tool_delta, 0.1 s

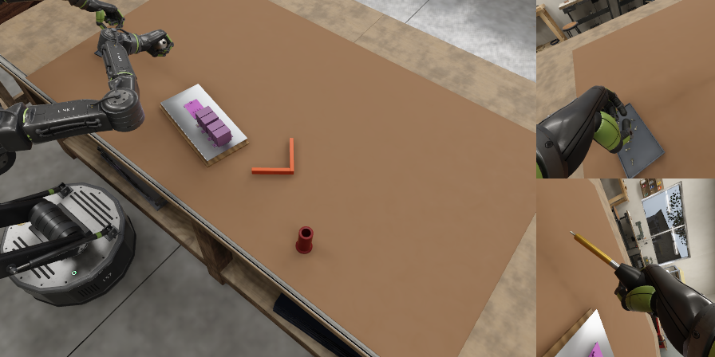R -330 955 1108, 56 83 2, 37 -27 89, 0, tips 36 64 103, 20 35 72, 6 34 72, -9 30 68, -20 29 65. L -582 1028 1330, 19 93 -30, -70 -9 -71, 0, tips 18 -36 106, 19 -58 107, 6 -42 72, -10 -42 63, -22 -40 58. Base. Camera 1863, 0 84 54, 100 0 0

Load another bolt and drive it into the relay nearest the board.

R450486510506484495500t497510493i501508483m501507482r499510482l498510483 L452489507508491505500t500501500i500500500m500500501r500500501l500500500 B500500500
